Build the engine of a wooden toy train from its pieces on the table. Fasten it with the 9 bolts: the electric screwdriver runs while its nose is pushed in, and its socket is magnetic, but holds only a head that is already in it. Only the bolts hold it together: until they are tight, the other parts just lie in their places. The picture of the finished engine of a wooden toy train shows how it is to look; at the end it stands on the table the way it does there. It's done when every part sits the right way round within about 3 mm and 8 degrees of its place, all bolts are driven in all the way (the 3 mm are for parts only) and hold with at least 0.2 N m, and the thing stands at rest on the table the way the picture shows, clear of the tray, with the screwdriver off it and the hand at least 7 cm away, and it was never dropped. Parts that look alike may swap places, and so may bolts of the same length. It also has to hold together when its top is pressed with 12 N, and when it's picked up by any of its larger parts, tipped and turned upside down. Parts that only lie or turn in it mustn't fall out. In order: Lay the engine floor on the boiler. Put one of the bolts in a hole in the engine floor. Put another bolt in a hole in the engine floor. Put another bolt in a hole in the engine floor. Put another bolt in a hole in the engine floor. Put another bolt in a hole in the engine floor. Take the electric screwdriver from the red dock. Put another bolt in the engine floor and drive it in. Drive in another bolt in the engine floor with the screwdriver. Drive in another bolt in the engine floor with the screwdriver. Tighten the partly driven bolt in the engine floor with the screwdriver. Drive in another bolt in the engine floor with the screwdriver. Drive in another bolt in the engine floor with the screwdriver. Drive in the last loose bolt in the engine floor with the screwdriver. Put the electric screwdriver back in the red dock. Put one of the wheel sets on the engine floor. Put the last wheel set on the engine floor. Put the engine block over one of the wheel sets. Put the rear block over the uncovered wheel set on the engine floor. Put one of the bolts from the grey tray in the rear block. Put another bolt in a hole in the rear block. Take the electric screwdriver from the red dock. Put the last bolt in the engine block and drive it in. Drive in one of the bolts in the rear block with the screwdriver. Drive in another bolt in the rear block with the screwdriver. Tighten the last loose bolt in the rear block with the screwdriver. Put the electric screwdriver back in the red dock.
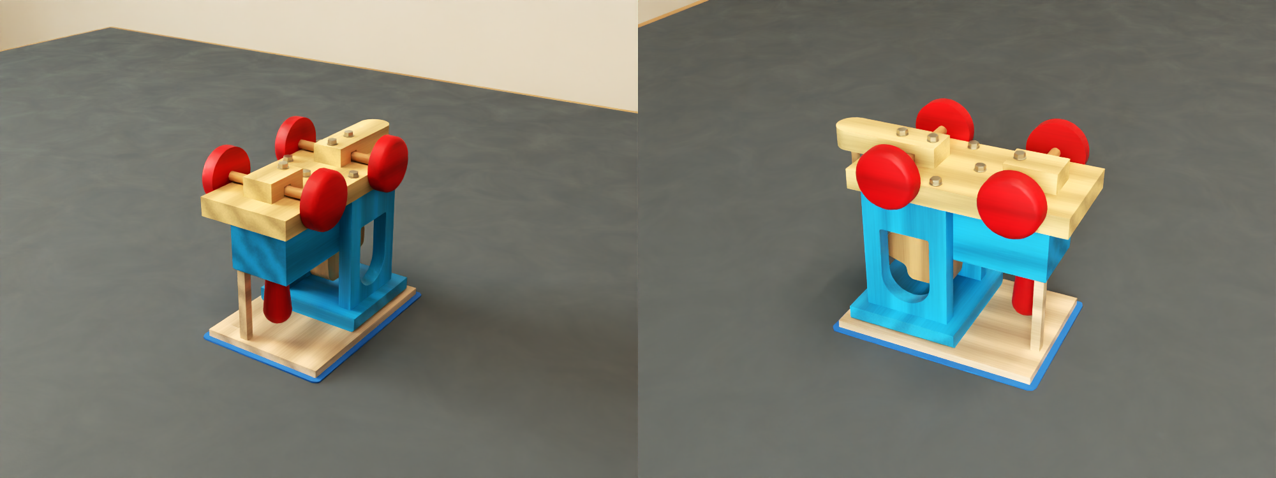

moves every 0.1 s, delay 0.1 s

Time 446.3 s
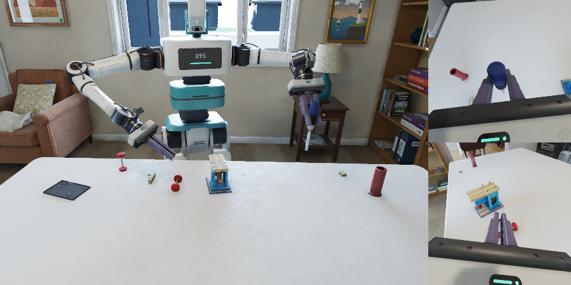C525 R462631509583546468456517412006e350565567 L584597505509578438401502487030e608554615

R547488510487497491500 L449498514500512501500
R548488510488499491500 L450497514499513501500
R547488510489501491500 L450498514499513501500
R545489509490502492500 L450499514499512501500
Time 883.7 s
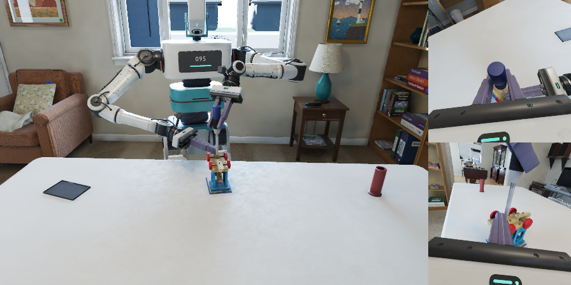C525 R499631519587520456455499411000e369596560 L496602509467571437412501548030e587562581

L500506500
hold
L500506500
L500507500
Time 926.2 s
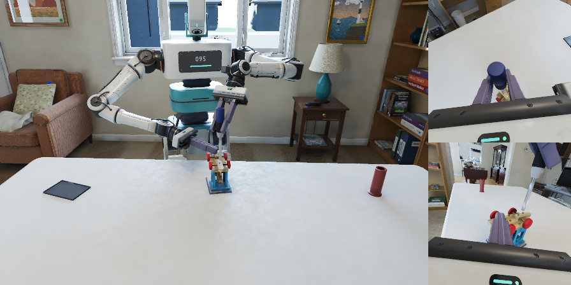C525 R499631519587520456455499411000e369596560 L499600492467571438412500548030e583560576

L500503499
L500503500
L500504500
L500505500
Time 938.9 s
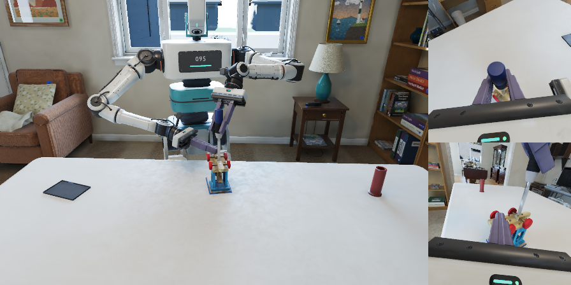C525 R499631519587520456455499411000e369596560 L498601496467570437412501548030e584561578

L501506500
L501507500
hold
hold
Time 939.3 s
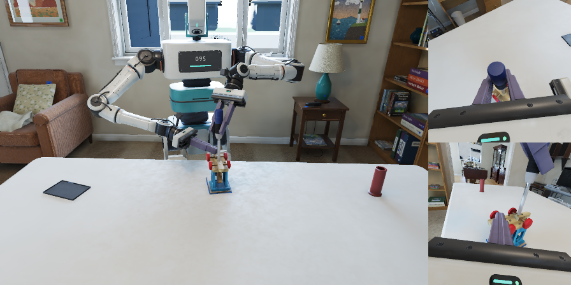C525 R499631519587520456455499411000e369596560 L498602496466570437412500548030e584562578

L501507500
hold
hold
hold
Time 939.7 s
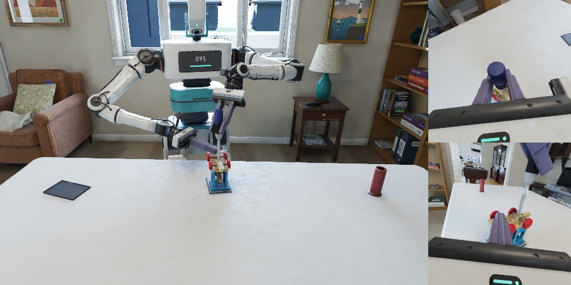C525 R499631519587520456455499411000e369596560 L498602497466571438412500548030e584562578

hold
hold
L501505498
L501504497
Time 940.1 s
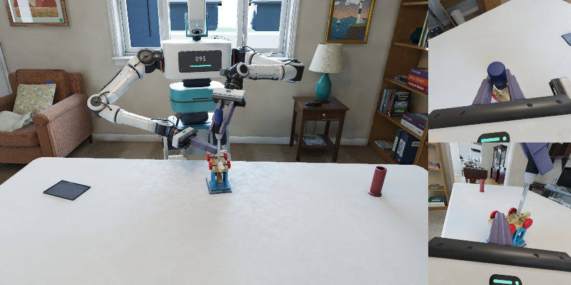C525 R499631519587520456455499411000e369596560 L498602496467570437412501548030e584562578

hold
hold
L501504500
L501504501
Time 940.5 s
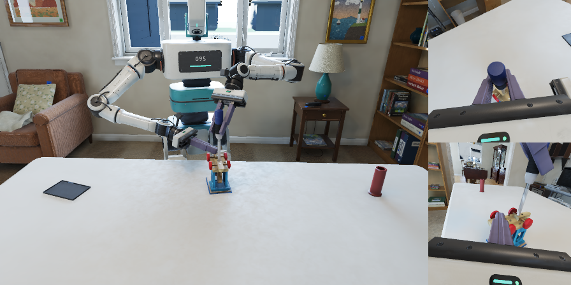C525 R499631519587520456455499411000e369596560 L498602496466571438412500548030e584562578

L500504501
L499504501
L498504500
hold
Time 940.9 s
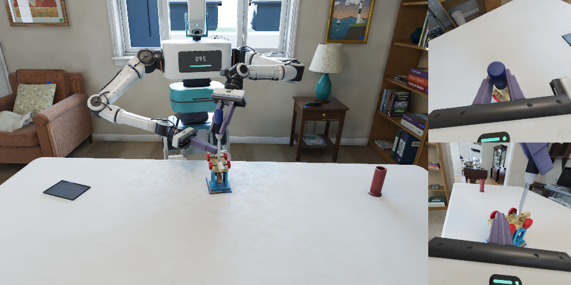C525 R499631519587520456455499411000e369596560 L498602496467570437412501548030e584562578

L499504499
L499504498
L500504498
hold
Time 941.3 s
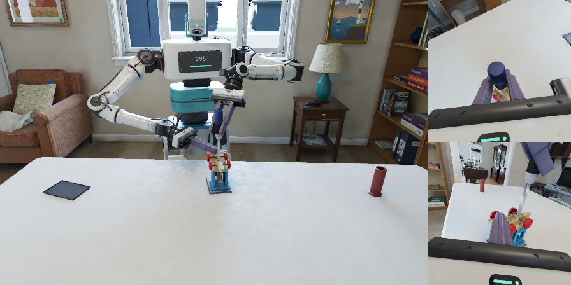C525 R499631519587520456455499411000e369596560 L498602496467571438412501548030e584561577

L501504499
L501505500
L501505501
hold
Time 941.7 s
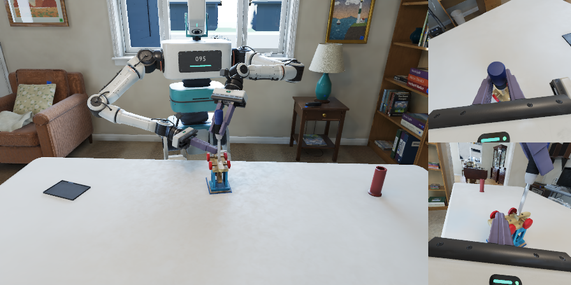C525 R499631519587520456455499411000e369596560 L498602496467570437412501548030e584562578

L500505500
hold
hold
hold
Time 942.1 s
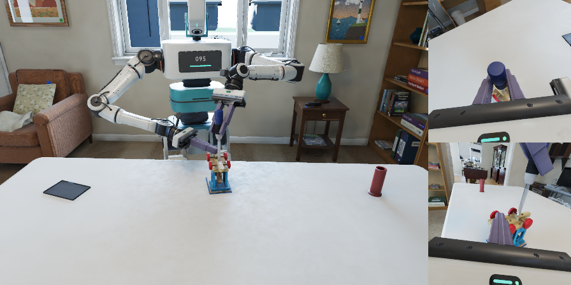C525 R499631519587520456455499411000e369596560 L498602496467570437412501548030e584562578

hold
hold
L500505499
L500506499
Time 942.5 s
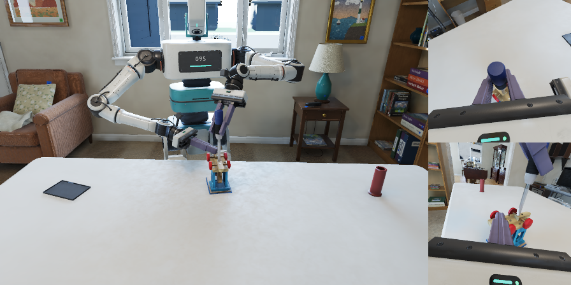C525 R499631519587520456455499411000e369596560 L498602496467570437412501548030e584562578

hold
hold
L500506500
hold
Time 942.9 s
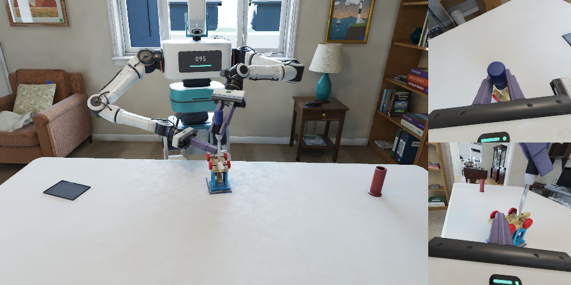C525 R499631519587520456455499411000e369596560 L498602496467571437412501548030e584562578

hold
hold
L500506500
hold
